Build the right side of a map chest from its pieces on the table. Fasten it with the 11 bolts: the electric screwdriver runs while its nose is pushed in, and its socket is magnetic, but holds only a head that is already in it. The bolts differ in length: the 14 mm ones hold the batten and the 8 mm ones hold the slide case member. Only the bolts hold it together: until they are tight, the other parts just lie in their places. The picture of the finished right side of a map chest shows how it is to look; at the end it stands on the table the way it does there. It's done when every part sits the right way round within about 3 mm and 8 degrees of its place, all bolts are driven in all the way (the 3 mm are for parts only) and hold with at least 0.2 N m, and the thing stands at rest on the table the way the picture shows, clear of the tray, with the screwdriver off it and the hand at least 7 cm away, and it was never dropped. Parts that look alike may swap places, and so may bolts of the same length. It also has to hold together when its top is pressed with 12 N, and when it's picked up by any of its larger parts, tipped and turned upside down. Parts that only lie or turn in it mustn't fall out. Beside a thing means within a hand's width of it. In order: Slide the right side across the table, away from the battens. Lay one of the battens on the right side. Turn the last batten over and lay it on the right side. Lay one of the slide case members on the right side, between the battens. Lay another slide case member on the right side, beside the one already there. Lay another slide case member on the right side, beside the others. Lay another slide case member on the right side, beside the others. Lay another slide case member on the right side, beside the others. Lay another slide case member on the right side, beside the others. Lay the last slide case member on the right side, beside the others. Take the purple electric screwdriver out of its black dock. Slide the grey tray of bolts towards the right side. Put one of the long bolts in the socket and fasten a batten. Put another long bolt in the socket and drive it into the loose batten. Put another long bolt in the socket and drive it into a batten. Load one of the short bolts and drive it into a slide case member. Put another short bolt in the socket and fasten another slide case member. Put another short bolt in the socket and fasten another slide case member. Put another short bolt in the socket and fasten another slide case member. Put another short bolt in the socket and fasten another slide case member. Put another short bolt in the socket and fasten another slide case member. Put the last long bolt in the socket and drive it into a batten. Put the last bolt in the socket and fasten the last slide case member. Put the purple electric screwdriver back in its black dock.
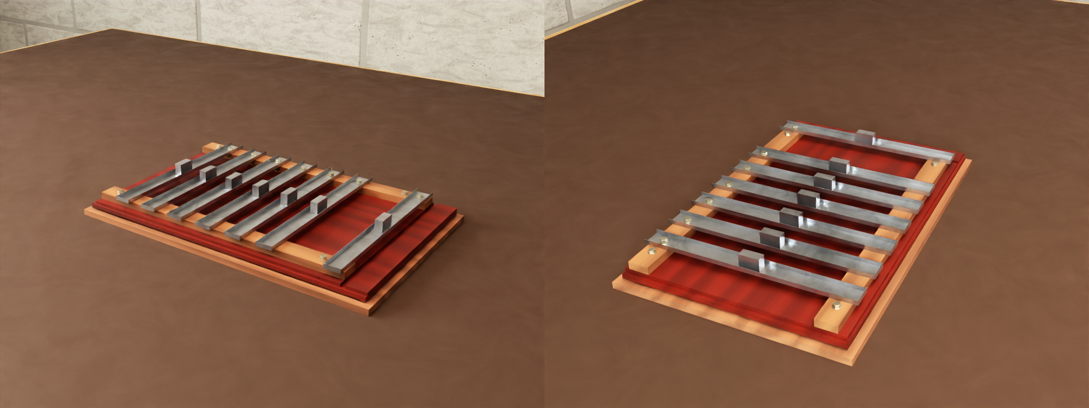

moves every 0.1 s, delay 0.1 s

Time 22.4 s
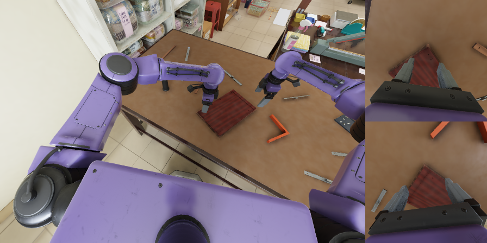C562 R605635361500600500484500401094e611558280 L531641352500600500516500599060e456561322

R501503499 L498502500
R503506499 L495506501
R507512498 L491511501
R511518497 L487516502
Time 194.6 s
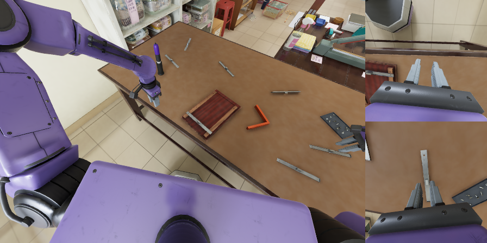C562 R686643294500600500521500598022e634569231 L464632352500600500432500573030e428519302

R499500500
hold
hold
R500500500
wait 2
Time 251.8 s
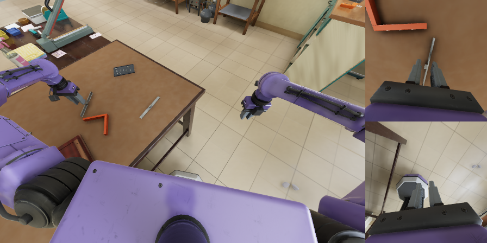C562 R577633330500600500600500497019e625562263 L354643361500600500400500498026e380555288

L505509500
L506516500500501500500
L507522501
L508525501
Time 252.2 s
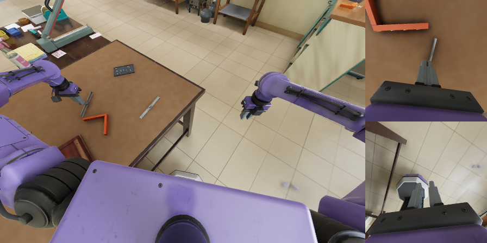C562 R577633330500600500600500497019e625562263 L356645361500600500400500498002e380555289

L507524501
L504520500
L499515500
L496509500
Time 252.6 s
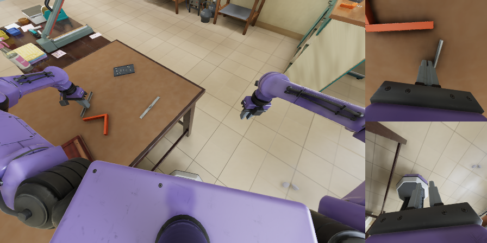C562 R577633330500600500600500497019e625562263 L358653361500600499400500499002e381558292

L493505500
L491501500
L490499500
L489498499
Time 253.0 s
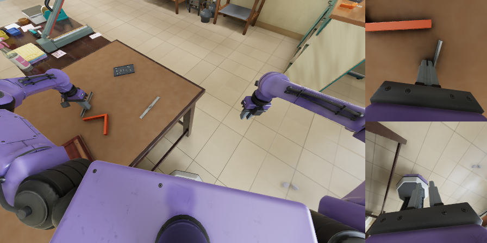C562 R577633330500600500600500497019e625562263 L356655361500600500400500499002e382560293

L488498499
L488498499
L488497500
L490494501
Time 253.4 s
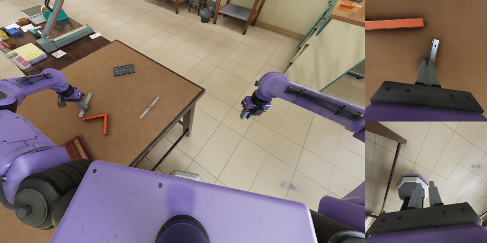C562 R577633330500600500600500497019e625562263 L352655361500600500400500499002e382561293

L492489503
L495481505
L496477506
L496474508
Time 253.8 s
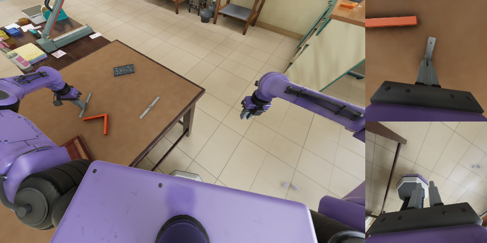C562 R577633330500600500600500497019e625562263 L349652361500600500400500499002e382561294

L497477508500500501520
L498482508
L499488506
hold
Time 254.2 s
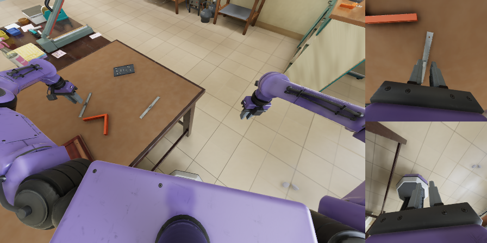C562 R577633330500600500600500497019e625562263 L348644364499600500400499499022e383559294

hold
hold
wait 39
L500501501500500500492
L500504502
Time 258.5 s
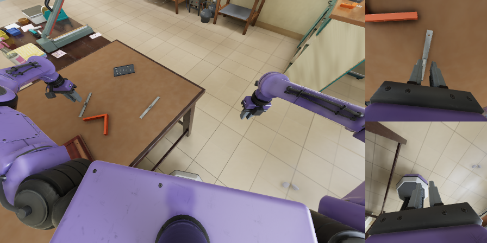C562 R577633330500600500600500497019e625562263 L348643365499600500400499499022e383559295

L500510504
L501517506
L502522507
L502524508
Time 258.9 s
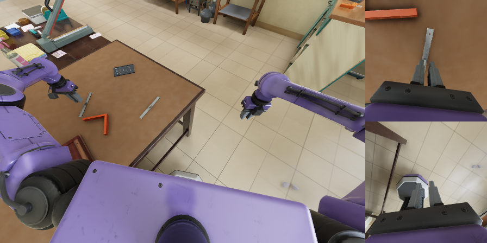C562 R577633330500600500600500497019e625562263 L348646366499600500400499499014e385560297

L502523506
L501518505
L501513503
L500508501
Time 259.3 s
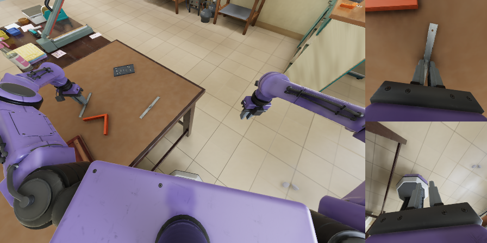C562 R577633330500600500600500497019e625562263 L349653368499600500400499499014e388566301

L500505500
hold
hold
L500500500500499499500
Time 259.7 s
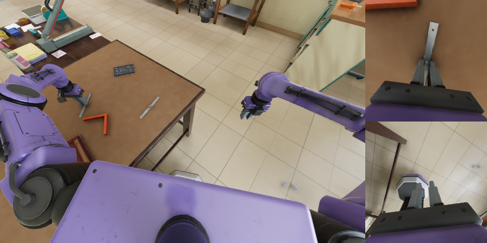C562 R577633330500600500600500497019e625562263 L349655368499600500400499499014e388568302

L500500500500499499486
hold
L500500500500500500500
hold
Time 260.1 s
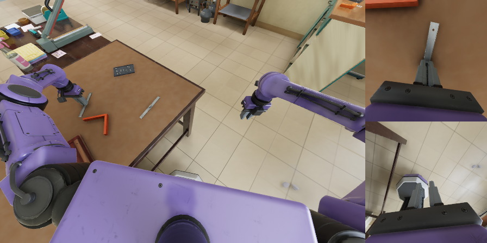C562 R577633330500600500600500497019e625562263 L349655368500600500400500498006e388568302

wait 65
L500498500
L500496500
L501490500
L504482500
L511475501500502500500e492480489
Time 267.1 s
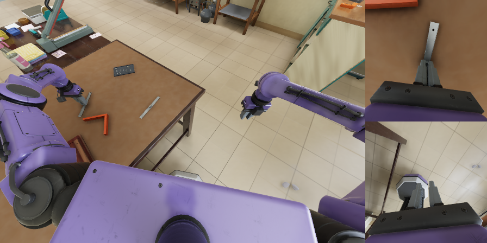C562 R577633330500600500600500497019e625562263 L349654368499600500400499498006e388567302

L521472501500504500500
L533473502500508500500
L545476503500511500500
L555481504499515500500
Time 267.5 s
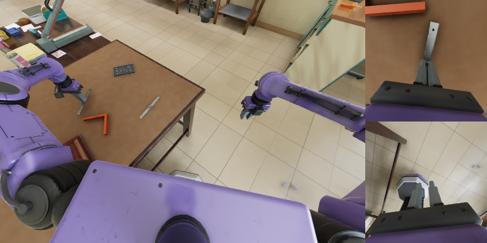C562 R577632330500600500600500497019e625562263 L354646369499600500400499502006e385560298

L562487506499517500500
L566492507499519500500e506483501
L568494507500520499500
L567495506500521499500
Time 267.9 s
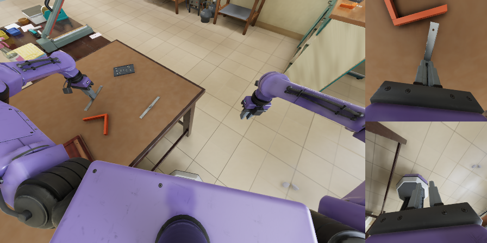C562 R577632330500600500600500497019e625562263 L373641371499600500402499519006e386552296

L568493507500521499500
L568493506500521500500
L569493505500520500500
L570494504500520500500e519489513
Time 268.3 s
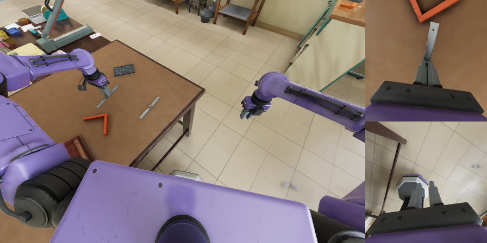C562 R577632330500600500600500497019e625562263 L395639373499600500409499542006e390547298

L570494505500520499500
L567494506500520499500
L561495506500518499500
L551496505500515500500
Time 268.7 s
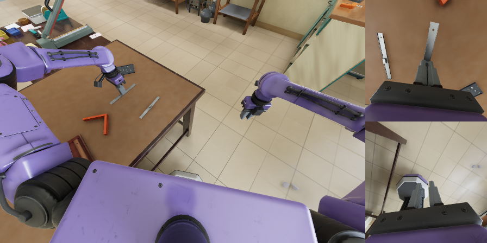C562 R577632330500600500600500497019e625562263 L417637375499600500421499561006e397543303

L537497503500510500500
L523498502500507500500
L511499500
L504499500
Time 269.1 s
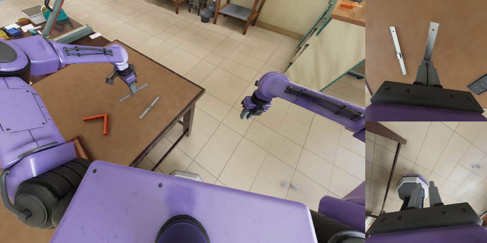C562 R577632330500600500600500497019e625562263 L431636376499600500430499572006e404542307

hold
hold
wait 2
B500500498
R503500497500501500500 L504500502500501500500 B500500489
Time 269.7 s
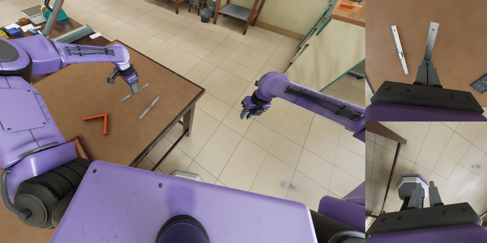C562 R577632330500600500600500497019e625562263 L432636376499600500431499573006e404542308

R510500492500503500500 L514500506500502500500 B500500474
R520500485500505500500 L529500511500505500500 B500500457
R528500479500507500500 L542499515500507500500e526507517 B500500444
R530501476500508500500 L547499515500508500500 B500500433
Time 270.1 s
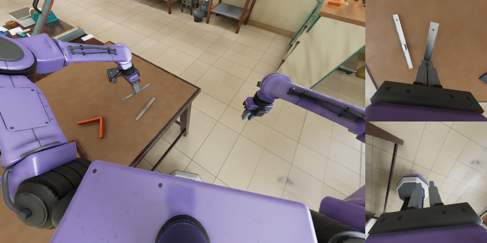C562 R580632328500600500600500494019e627562260 L436636378500600500433500574006e408542309

R527501476500508500500 L543499514500508500500 B500500427
R521500480500506500500 L535499510501506500500 B500500423
R515499485500504500500 L524499507501505500500 B500500424
L514500504 B500500427
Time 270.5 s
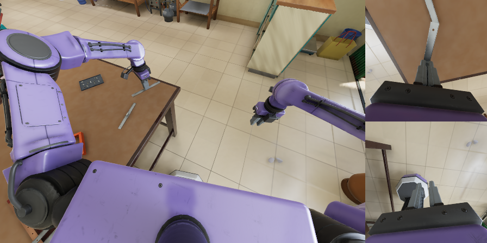C562 R588632320500600500599500486019e631563249 L449636382499600499439500579006e416544315

R501500499 L502500501500500499500 B500500434
R494500506500499500500 L490500497500498499500 B500500445
R486500512500496500500 L477500493500496499500 B500500458
R479499518500494500500 L466500489500494500500 B500500474
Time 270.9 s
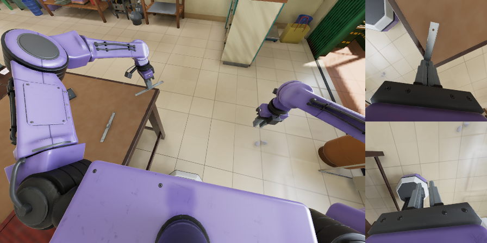C562 R589632319499600500599501485019e631564248 L451636383499600500440500580006e417544316

R472499522500492500500 L458500486500493500500
R470499524500492500500e485497535 L454500484500492500500e467496482
R472499522500493500500 L459500485500493500500
R480500515500495500500 L470500488499494500500
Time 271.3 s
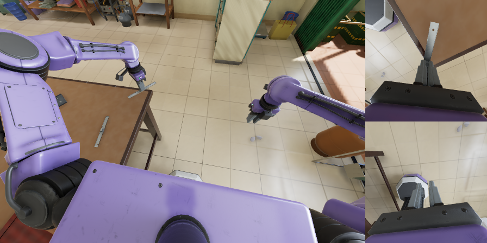C562 R582632325499600500600501492019e628562257 L440636379499600501435499576006e409542311

R489500508 L484500493
R496500503
hold
hold
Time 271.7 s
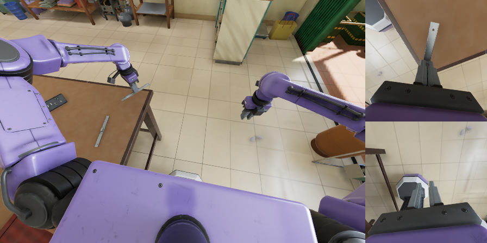C562 R577632329499600500600501496019e625561262 L432636376500600500431500573006e404542308

hold
hold
R500500500
hold
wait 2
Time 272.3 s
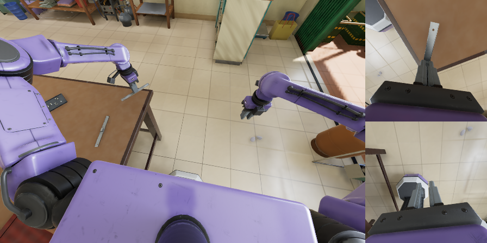C562 R577632329499600500600501497019e625561262 L432636376499600500431500572006e404542308

B498500500
B492500500
B482500499
B470500499
R500498496 L501498497 B459500498
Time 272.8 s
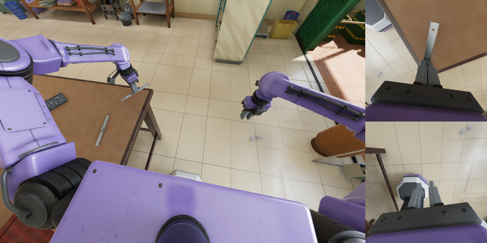C562 R577632329499600499600501497019e625561261 L432636376499600499431500572006e404542307

R501498496 B450500498
L501498499 B442500498
L501499500 B436500498
B431500498
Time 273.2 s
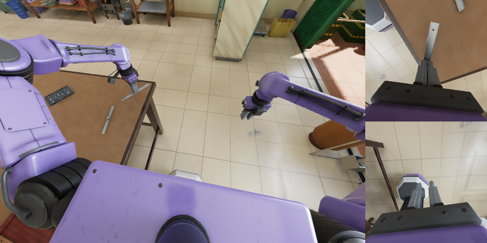C562 R577632329499600500600501497019e625561262 L432636376499600499431500572006e404542308

R500499498 B429500497
B428500497
B430500497
B433500498
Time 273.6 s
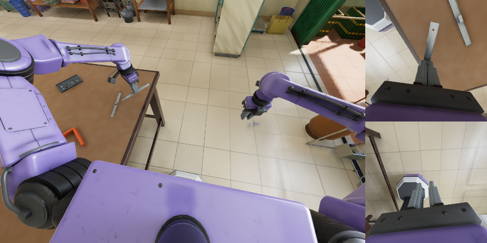C562 R577632329499600500600501497019e626561262 L433636377500600500431500572006e405542308

R500500501 B438500498
B445500498
B454500499
R500501502 L500501501 B464500499
